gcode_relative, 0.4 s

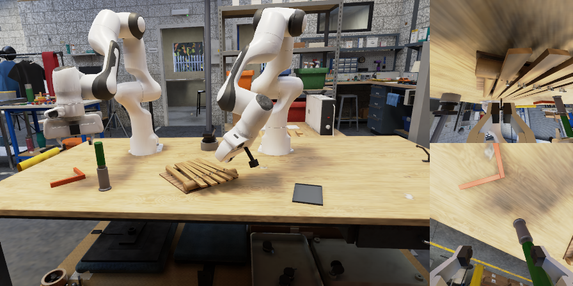R 521 -441 179, 1 0 -100, -56 83 0, 80. L 450 135 93, -32 -46 -83, 84 -54 -2, 5. Camera 1460 197 436, -96 -11 -26, -10 99 -4

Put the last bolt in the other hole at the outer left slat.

T2 G91 G1 X-0.1 Y-1.0 Z0.1 A-0.7 B-0.6 C-1.7 S0.0
